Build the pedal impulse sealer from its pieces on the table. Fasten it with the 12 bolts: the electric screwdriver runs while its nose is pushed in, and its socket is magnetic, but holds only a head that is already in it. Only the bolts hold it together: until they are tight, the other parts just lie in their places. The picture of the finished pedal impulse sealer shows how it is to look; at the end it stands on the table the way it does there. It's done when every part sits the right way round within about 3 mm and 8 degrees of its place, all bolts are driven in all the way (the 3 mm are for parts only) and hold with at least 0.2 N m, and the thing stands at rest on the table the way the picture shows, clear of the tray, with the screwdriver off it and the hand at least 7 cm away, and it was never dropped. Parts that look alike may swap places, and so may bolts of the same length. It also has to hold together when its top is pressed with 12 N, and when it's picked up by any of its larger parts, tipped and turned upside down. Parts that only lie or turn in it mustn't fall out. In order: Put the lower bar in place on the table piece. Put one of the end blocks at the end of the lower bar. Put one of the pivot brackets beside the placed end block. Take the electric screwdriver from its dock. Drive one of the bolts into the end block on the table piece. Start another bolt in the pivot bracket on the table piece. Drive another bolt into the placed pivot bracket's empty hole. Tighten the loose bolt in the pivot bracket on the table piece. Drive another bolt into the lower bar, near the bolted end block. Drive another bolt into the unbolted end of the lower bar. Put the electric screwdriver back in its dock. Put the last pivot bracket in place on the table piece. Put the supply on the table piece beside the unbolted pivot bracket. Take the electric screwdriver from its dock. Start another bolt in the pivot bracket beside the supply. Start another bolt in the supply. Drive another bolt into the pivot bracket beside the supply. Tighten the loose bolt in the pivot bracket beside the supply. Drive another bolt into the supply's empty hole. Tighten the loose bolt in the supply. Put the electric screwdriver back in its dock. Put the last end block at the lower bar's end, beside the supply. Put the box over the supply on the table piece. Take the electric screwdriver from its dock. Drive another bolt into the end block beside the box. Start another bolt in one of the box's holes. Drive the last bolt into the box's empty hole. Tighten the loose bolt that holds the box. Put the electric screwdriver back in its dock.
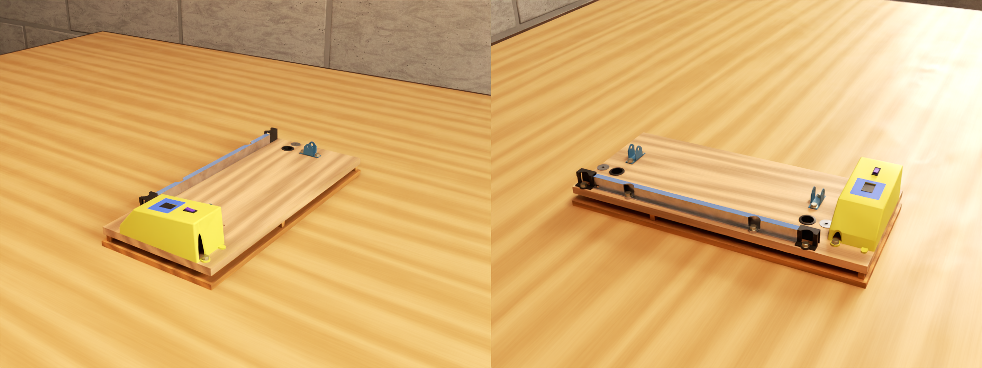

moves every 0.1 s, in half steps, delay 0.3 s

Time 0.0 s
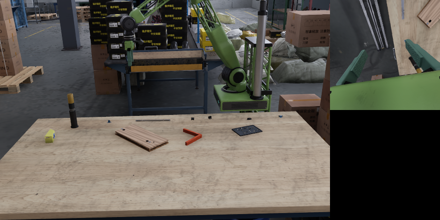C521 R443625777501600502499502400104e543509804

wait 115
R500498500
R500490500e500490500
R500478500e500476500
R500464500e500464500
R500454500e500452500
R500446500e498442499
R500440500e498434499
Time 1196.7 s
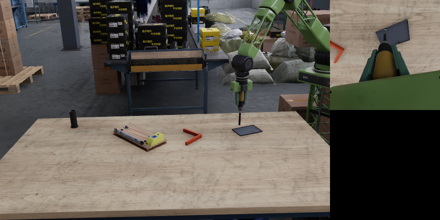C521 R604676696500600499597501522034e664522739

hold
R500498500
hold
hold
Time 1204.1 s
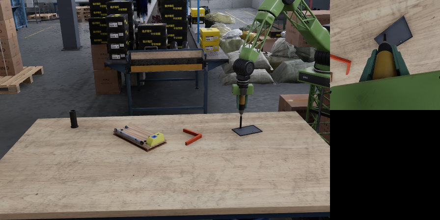C521 R606680698499600499599501490034e663523739

R501500496498532499500
R502500497500532500500
R502500497500530500500
R499500497500530500500
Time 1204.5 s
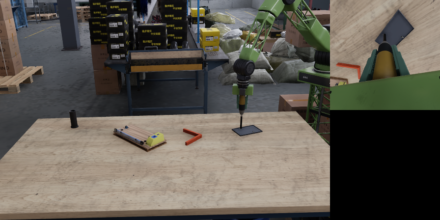C521 R606680697499600499594501465034e664524738

R499500497500532500500
R501500496500532500500
R502500497500532500500
R501500498500532500500
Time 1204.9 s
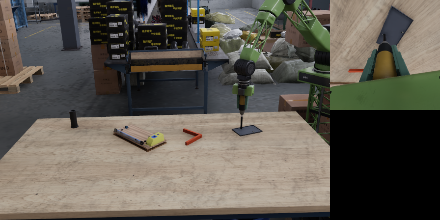C521 R606680696498600500583501444034e664524738

R501500498500532500500
R502500497500532500500
R502500497500532500500
R502500497500532500500
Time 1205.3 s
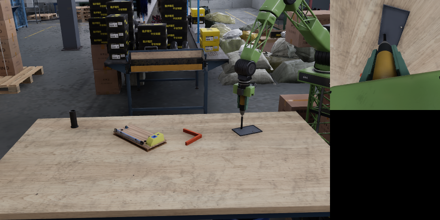C521 R607680696498600500564502423034e665524737

R501498498500522500500
R500496500
R498492499
R498488499
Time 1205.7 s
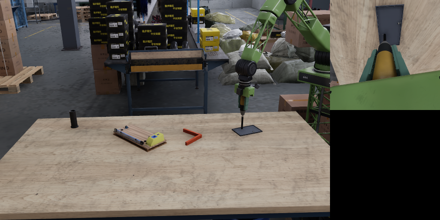C521 R607680696498600501549502413034e665523736

R500486500
R500484500
R500488500
hold
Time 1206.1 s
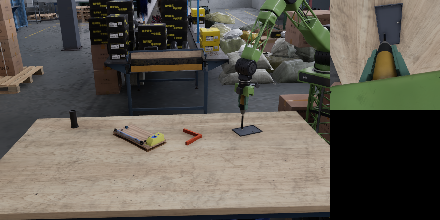C521 R607678696498600501548502413034e666522737

hold
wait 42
R501494498
R505484496
R513480492500498500500
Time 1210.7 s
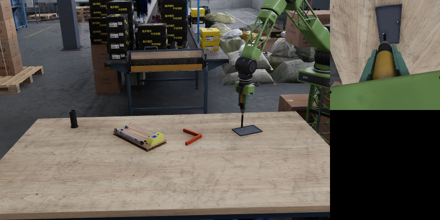C521 R607677695498600501548502413034e666522737

R525488481500492500500
R533496469500486500500
R533500469500486500500
R527502475500490500500
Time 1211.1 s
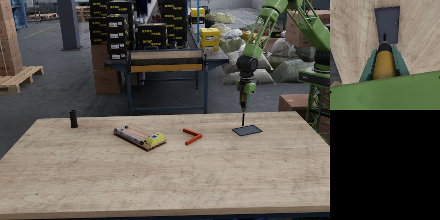C521 R609675693498600501551502414034e669520736

R521504480498492499500
R515502489
R507498497500498500500
hold
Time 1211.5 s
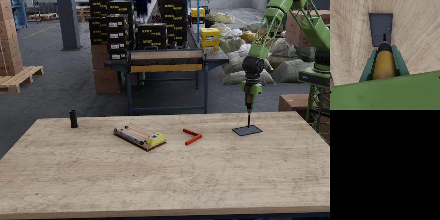C521 R616675687498600500558501419034e672519732

hold
R500498500
hold
hold
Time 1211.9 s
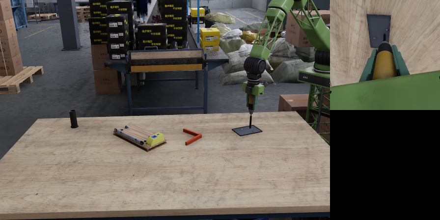C521 R617675687498600500559501419034e673519732

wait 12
R503498499
R506500499
R510502500
R514504497
R515506496
R514508497
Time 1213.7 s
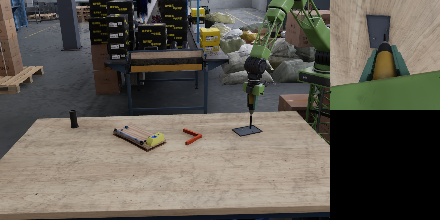C521 R618676687498600500559501419034e673519731

R511508498
R506506499
R503504499
R502502501
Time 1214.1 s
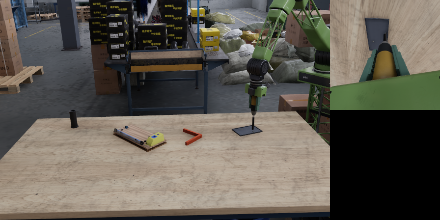C521 R621678686498600500559502419034e674519730

hold
hold
hold
hold
hold
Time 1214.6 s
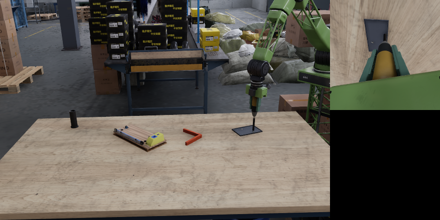C521 R621679686498600500559501419034e674520730

hold
hold
R500500500
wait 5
R500500500
hold
R500502500
R500502500
R500502500
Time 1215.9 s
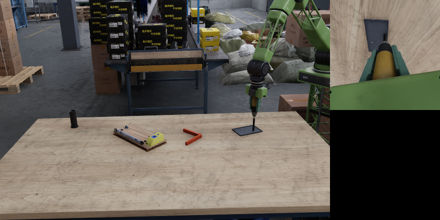C521 R621679686498600500559501419034e673520729

hold
R502500501
R500502500
R500502500
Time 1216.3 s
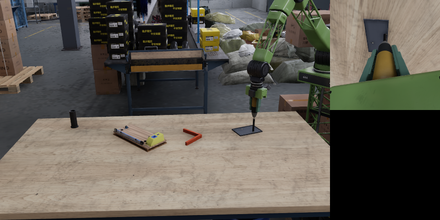C521 R621680686498600500559501419034e673521729

R500498500
hold
hold
hold
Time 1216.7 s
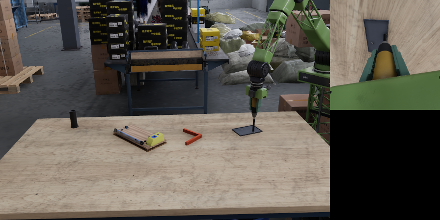C521 R621680686498600500559501419034e673521729

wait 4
R499498502
R498500506
R497500508500506500500
R497500508500516500500
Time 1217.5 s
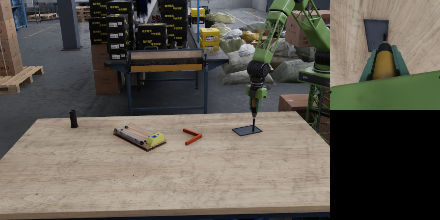C521 R621680686498600500559501419034e673521729

R497500508500522500500
R496500509500522500500
R494500508500522500500
R495500507502522501500
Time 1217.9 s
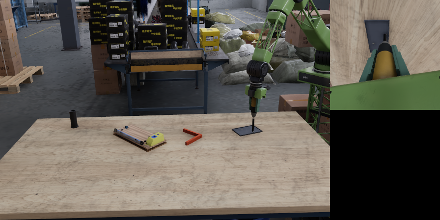C521 R620680688498600500550501414034e672521730

R498498506502518501500
R501496503
R500494500
R500490500
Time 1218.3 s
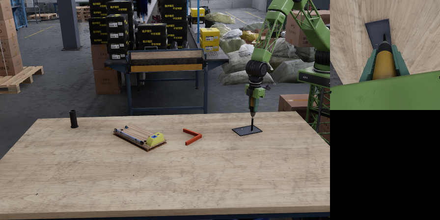C521 R620680689498600501536502407034e672520731

R500486500
R500482500
R500486500
hold
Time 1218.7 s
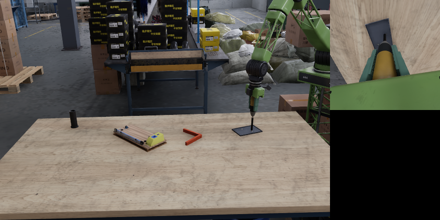C521 R620679690498600501535502407034e673519731

R500496500
hold
hold
hold
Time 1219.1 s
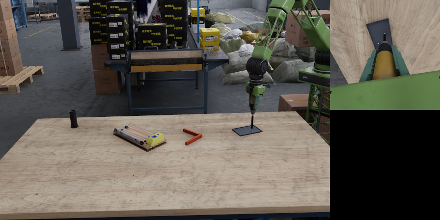C521 R620677690498600501535502407034e674518732

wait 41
R501494498
R499484494500498500500
R498480489504492498500
R498490484509484494500
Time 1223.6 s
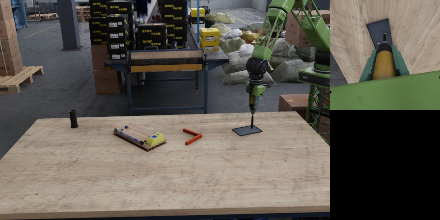C521 R620676689498600501536502407034e674518732

R498502482513476495500
R500506483516472494500
R500504486517470492500
R498504489516470491500
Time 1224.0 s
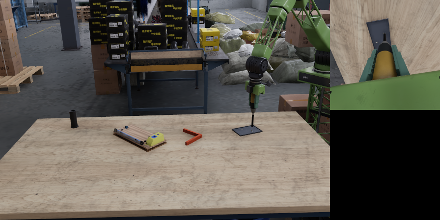C521 R619675686500600509549507413034e674520729

R498504489516470491500
R499504487517472492500
R498504484516472494500
R499504487516470494500
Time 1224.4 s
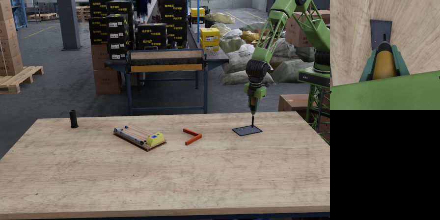C521 R619676684503598520566513426034e673526723

R499506487517470492500
R499506487517470492500
R498504489517470492500
R499504487517470492500
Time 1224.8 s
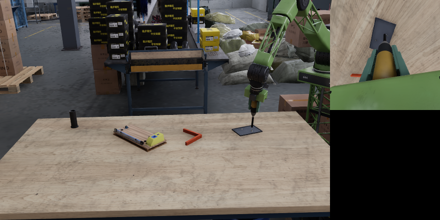C521 R619677680503594535583517447034e674532716

R499506487517470492500
R498508489517470492500
R496508488516470491500
R497508486517470492500
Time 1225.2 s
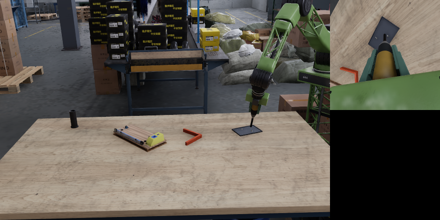C521 R619679678499589545593517467034e675538709

R496506488516470494500
R496504488516470494500
R497504491517470492500
R496508488517470492500
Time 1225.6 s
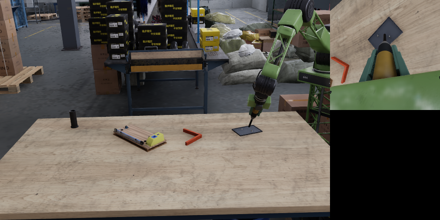C521 R618681675493583555599514491034e676545702

R496506488516472494500
R498504489514474493500
R499508487514476493500
R496510488513478495500
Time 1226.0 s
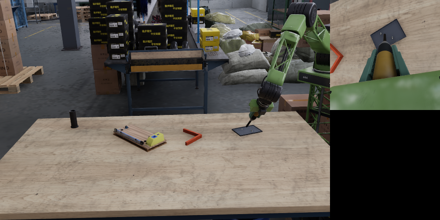C521 R617682673484576563599508515034e678550696

R498512489509484497500
R500514493504490498500
R499514494
hold
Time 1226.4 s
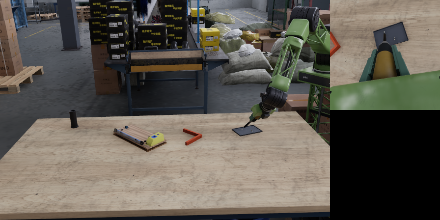C521 R616684670477571567595502531034e680555692

R501500498
hold
hold
hold
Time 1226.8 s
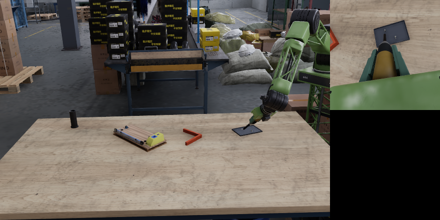C521 R616686670476571566594501533034e680557691

R500498500502500501500
hold
hold
hold
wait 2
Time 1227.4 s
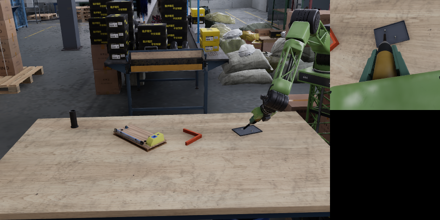C521 R616686670476570567594501533034e680557691

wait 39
R499498504
R499500509
R500500514
R499500516
R498500518
R499502516
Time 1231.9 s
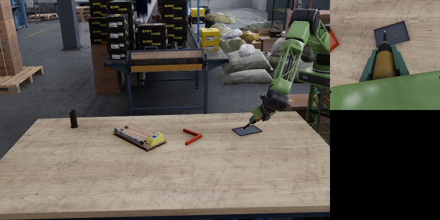C521 R616687671476571567594501533034e679556692

R498504513
R496504509
R498506506
R499506504
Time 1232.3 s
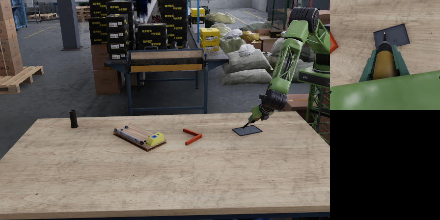C521 R616687675476570567594501533034e678555693

R499504504
R498504503
R498504503
R499504504
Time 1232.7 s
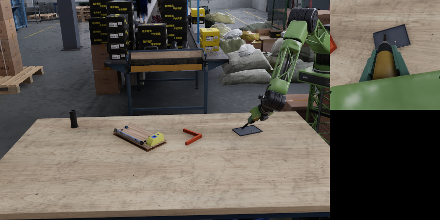C521 R615689676476570567594501533034e678556693

R499502504
R501502503
hold
R500500500498500499500
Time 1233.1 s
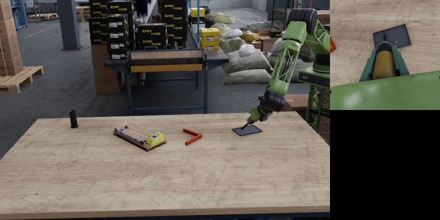C521 R615690677476571567594501533034e677556694

hold
hold
hold
hold
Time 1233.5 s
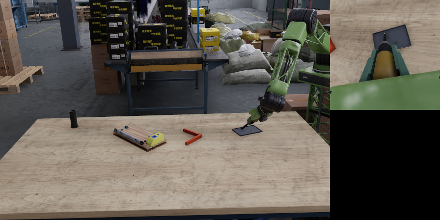C521 R615690677476570567594501533034e677556694

R500500500
R498502506
R499502509
R498502506
hold
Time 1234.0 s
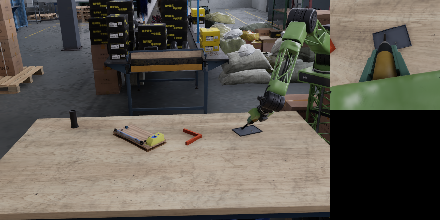C521 R615690678476570567594501533034e677556694

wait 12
R502502501
R501502503
R501502503
R501502503
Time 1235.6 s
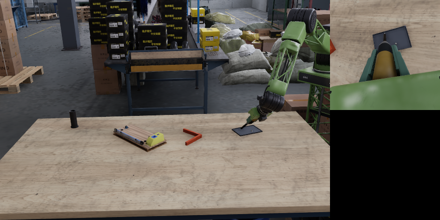C521 R615690679476570567594501533034e676556694

R499502502493512510500
R497502501489528524500
R497502501487536533500
R498502499485538536500
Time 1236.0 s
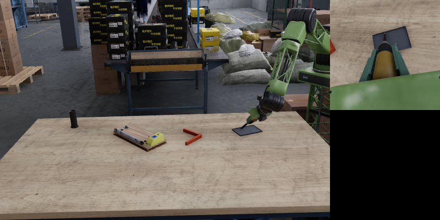C521 R615690679476570567595502532034e676556694

R500502500488528525500
hold
R500502500503486485500
R503502499510462463500
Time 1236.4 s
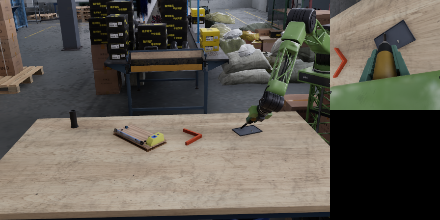C521 R614690679476570568595529504034e676556694

R503502499513452453500
R502502501512450450500
R502502501512448450500
R503502502514448451500
